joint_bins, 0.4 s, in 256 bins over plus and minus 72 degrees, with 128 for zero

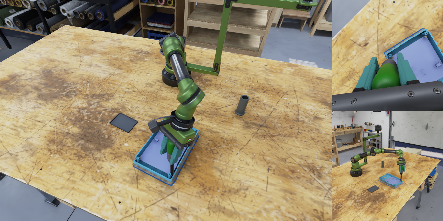R joints -10 59 36 39 -76 94 -144, 605 182 930, 30 -16 -94, -50 -87 -1, 37. Camera 924 304 1481, -65 -26 -72, -36 93 -2

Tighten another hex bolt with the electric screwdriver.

127 128 127 125 128 131 125 75
